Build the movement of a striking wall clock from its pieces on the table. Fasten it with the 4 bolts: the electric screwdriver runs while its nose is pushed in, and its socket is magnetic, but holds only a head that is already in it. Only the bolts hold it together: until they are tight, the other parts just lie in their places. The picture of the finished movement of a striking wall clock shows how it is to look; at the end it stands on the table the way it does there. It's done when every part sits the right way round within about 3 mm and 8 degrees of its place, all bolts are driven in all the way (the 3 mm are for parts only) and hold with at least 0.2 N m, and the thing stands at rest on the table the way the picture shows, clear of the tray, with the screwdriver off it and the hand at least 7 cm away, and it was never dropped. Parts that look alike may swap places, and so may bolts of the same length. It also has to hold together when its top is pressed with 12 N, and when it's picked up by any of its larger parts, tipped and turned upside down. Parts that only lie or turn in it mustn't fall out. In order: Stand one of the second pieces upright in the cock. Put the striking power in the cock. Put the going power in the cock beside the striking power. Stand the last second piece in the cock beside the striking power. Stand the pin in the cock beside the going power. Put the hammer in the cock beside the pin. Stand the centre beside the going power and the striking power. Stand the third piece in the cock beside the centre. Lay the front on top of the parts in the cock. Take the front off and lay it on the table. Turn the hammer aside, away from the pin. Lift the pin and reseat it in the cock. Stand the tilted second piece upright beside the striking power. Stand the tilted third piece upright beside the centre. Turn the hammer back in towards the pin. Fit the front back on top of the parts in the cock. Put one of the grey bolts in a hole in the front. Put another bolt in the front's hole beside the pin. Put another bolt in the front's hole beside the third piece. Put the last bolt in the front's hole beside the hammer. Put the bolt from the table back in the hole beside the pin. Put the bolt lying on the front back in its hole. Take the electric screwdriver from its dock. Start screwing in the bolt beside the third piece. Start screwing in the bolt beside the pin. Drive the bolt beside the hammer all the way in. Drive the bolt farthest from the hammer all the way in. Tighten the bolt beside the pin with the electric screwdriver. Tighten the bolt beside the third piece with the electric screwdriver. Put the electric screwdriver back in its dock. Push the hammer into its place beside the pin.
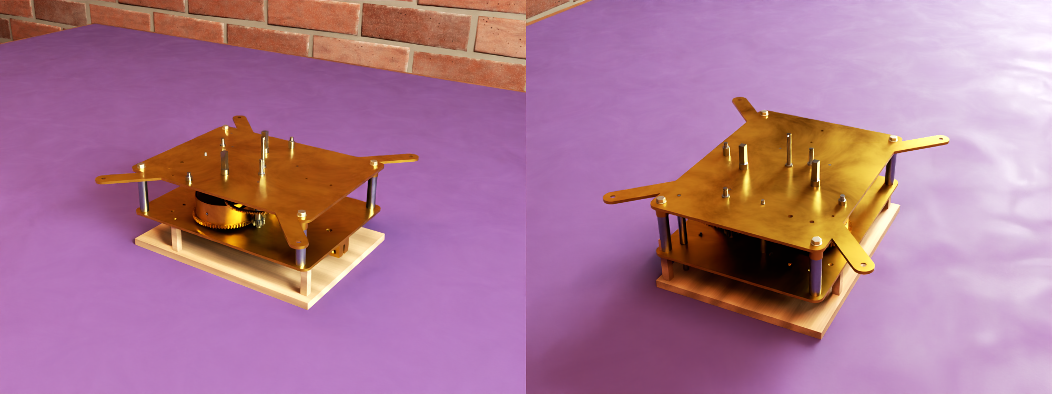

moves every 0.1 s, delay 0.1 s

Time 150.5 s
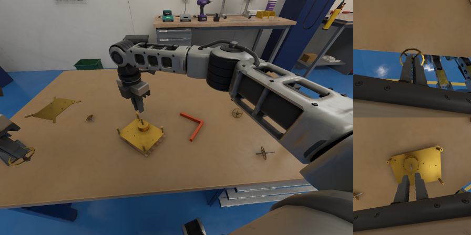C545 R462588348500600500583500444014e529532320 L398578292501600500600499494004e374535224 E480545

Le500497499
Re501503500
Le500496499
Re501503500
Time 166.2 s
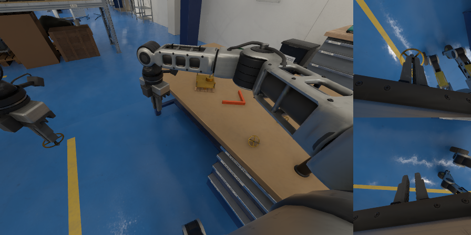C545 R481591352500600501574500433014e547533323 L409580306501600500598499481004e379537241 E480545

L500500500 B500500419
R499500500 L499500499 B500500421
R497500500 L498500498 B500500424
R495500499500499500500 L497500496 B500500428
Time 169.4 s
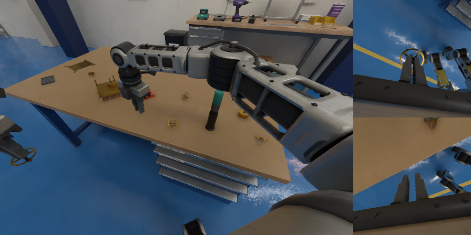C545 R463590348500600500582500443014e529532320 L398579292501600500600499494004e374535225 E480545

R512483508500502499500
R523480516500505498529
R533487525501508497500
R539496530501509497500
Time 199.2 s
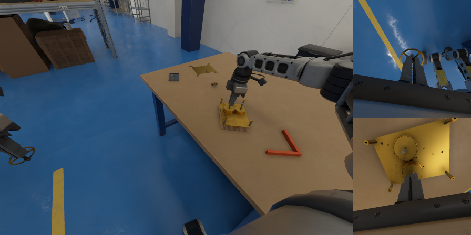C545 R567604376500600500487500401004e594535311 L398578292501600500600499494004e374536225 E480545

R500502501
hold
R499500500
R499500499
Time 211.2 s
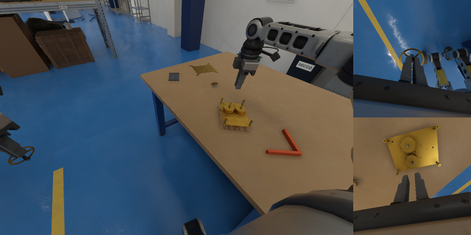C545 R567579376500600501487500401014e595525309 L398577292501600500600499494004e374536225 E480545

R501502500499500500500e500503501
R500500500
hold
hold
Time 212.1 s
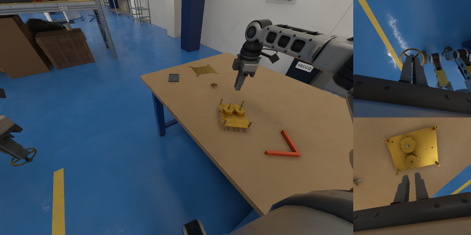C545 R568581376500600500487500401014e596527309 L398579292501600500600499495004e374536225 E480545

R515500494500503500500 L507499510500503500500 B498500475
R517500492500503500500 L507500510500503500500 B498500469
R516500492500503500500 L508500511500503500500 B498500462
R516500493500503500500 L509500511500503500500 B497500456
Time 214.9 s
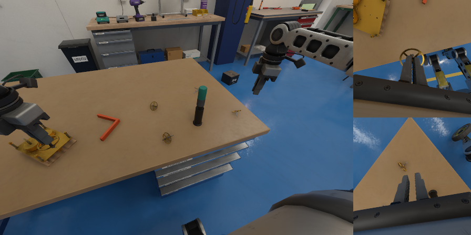C545 R583581368499600500477500403014e606528300 L406579303501600500599499484004e378538237 E480545

R487500507500497500500 L493500491500497500500 B497500464
R486500507500497500500 L493500491500497500500 B498500471
R484499507500497500500 L491500490500497500500 B499500479
R483499508500497500500 L491500489500497500500 B499500486
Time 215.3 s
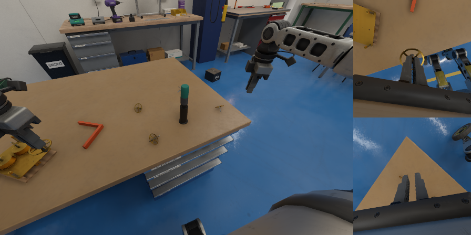C545 R578581371499600500480500402014e603528303 L404579299501600500599499488004e376537234 E480545

R483500508500497499500 L492500489500497500500 B499500492
R484500507500497499500e488496509 L492500489500497500500
R486500506500497500500 L493500490
R490500505 L495500493499498499500
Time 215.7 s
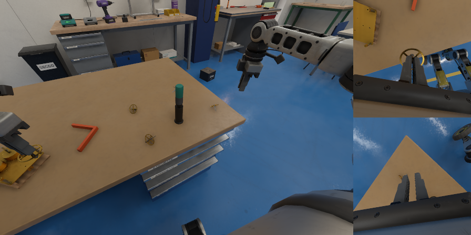C545 R570581375500600500485500401014e597528308 L399579294501600500600499493004e375537227 E480545

R495501502500499500500 L498500496
R497500501 L498500498
hold
hold
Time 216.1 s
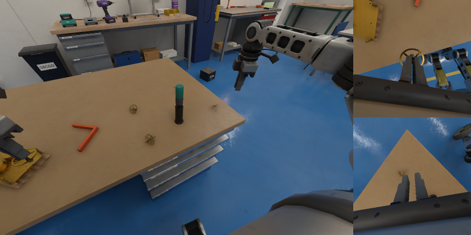C545 R567581376500600500487500401014e595528310 L398580292502600500600498495004e374537225 E480545

hold
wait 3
E505500
E523500
E553500
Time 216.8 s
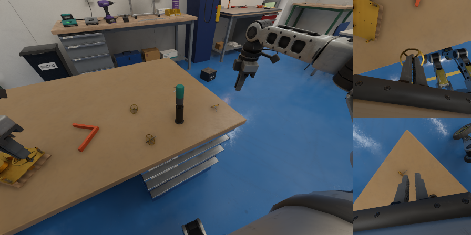C545 R569581375500600500486500401014e596528309 L399580293502600500600498493004e374537226 E481545

E587500
E616500
E635500
E642500
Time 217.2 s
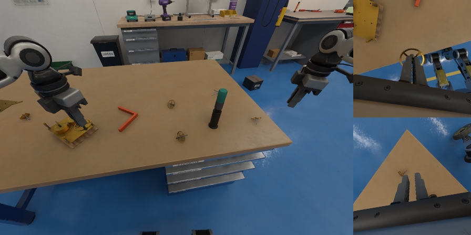C545 R619581339500600500450500413014e619528267 L430580326501600499590498457004e383537273 E503545

E636500
E616500
E586500
E550500
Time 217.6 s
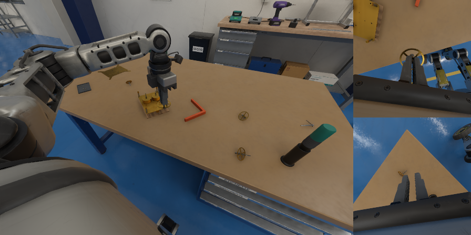C545 R660581258500600500411500454014e622528197 L494580349501600498553498415004e426537329 E535545

hold
hold
hold
hold
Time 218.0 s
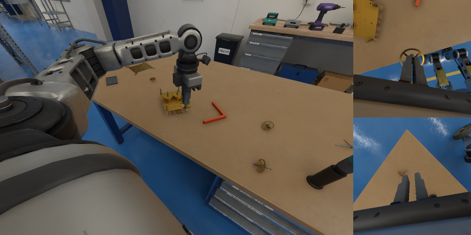C545 R663581238500600500406500465014e617528183 L509580349500600498542498409004e439537338 E542545

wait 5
L497503508500498500500
L493508519500495500500
L489512529500493500500
L486515536501492500500
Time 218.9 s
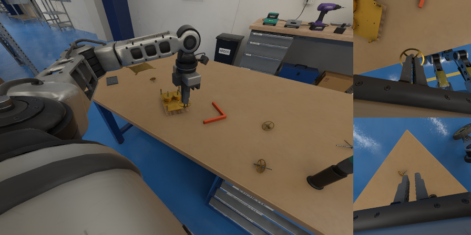C545 R663581238500600500406500465014e617528183 L508581352500600498545498411004e438537337 E542545

L485516541501491500500
L484517542501490500500
L484518543501490500500
L482519543501490500500
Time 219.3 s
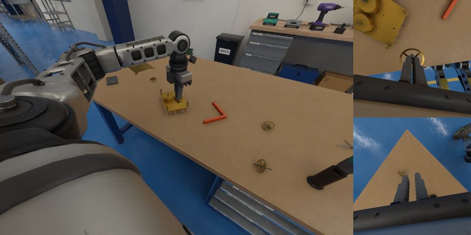C545 R663581238500600500406500465014e617528183 L501588369501600498557498418004e437539337 E542545

L482519542501490499500
L484517540501491499500
L487516535501492500500
L491514528501493500500
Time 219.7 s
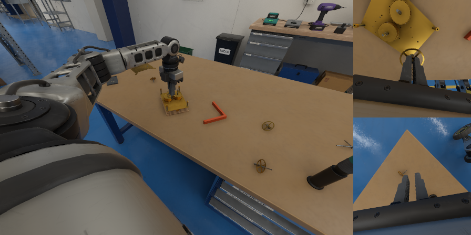C545 R663581238500600500406500465014e617528183 L493596388502600499568498427004e441541338 E542545

L494510518501495500500
hold
hold
hold
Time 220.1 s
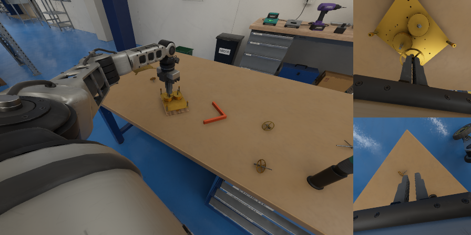C545 R663581238500600500406500465014e617528182 L490601396502600500574499432004e446543339 E542545

L500500500
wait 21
L500501500
L501506501
L502512501500501500500
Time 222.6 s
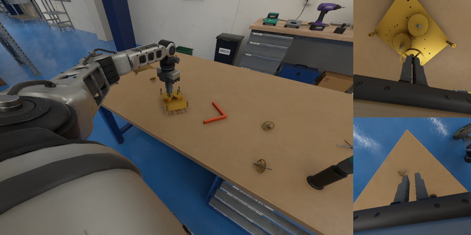C545 R663581238500600500406500465014e617528183 L490601396502600500573499432004e446543339 E542545

L502516501
L501517501501500500500e504503500
L500514501
L500509501
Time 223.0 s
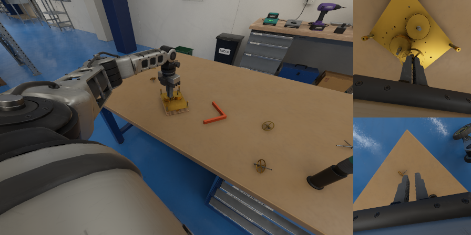C545 R663581238500600500406500465014e617528183 L491608396501600500573499432004e447545339 E542545

hold
L500501500
hold
hold
hold
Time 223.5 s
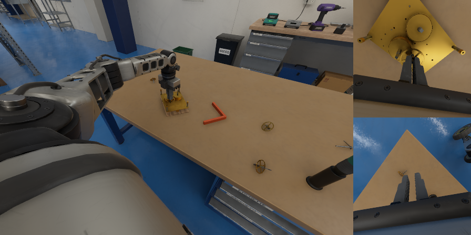C545 R663582238500600500406500465014e617528183 L491611396501600501573499432004e448546338 E542545

hold
L500501500
L499502500
L499503500
L499503500
hold
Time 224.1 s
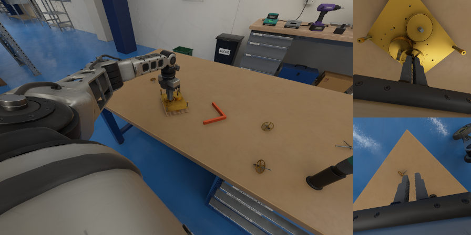C545 R663582238500600500406500465014e617528183 L491611397502600501573499432004e448546339 E542545

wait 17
L499501500
L499499500
hold
hold
L500500500
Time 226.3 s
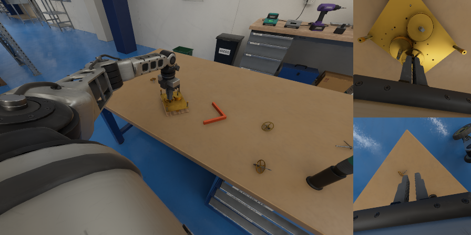C545 R663582238500600500406500465014e617528183 L491611396501600501573499432004e448546338 E542545

L500501500
L500502500
L500502500
hold
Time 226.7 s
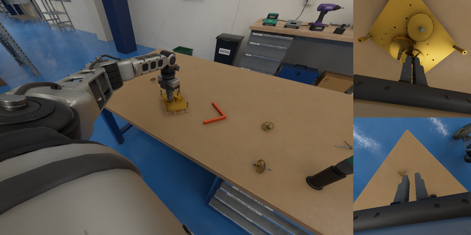C545 R663582238500600500406500465014e617528183 L491611396501600501573499432004e448546338 E542545

hold
hold
hold
hold
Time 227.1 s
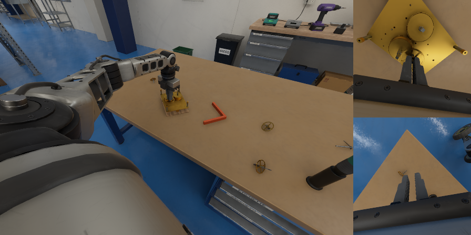C545 R663582238500600500406500465014e617528183 L491611396501600501573499432004e448546338 E542545

L500500500500500501514
L500500500500500501509
L499500500500500500500
hold
L500500499
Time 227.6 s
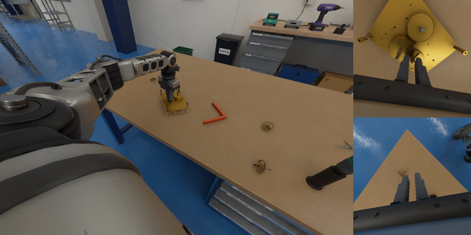C545 R663582238500600500406500465014e617528183 L490611396501600501573500432013e448546338 E542545

hold
L500500500
hold
L500498500
L499491500
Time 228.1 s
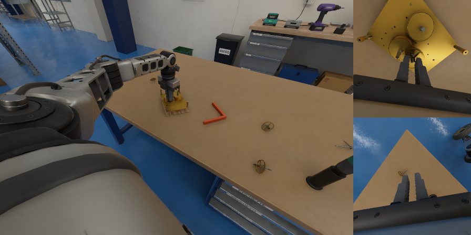C545 R663582238500600500406500465014e617528183 L490611396501600500573500432013e448546338 E542545

L499484501
L499480502
L500477502
L501473501
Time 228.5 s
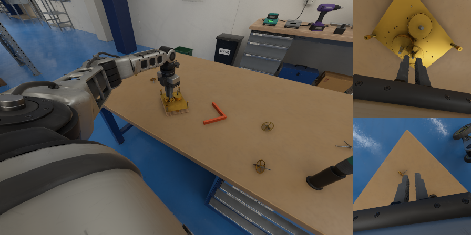C545 R663582238500600500406500465014e617528183 L490605397501600501573500432013e447544339 E542545

L501475500
L500486500
L499496500
hold
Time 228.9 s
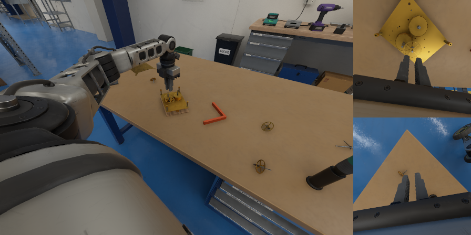C545 R663582238500600500406500465014e617528183 L490596397501600501573500432013e446541339 E542545

hold
hold
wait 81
R500500499 L501500500 B500500496
R501500493500501500500 L508500500500501500500 B500500485
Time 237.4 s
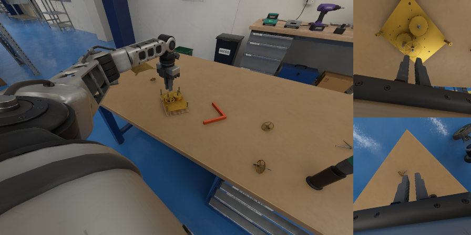C545 R663582238500600500406500465014e617528183 L490596397501600500573500432013e446541339 E542545

R502500481500503500500 L520499500500503500500 B499500470
R503501469500505500500 L532499499500505500500 B498500455
R502501464500506500500 L537499498500506500500 B498500443
R501500467500506500500 L535500497500506500500 B498500435
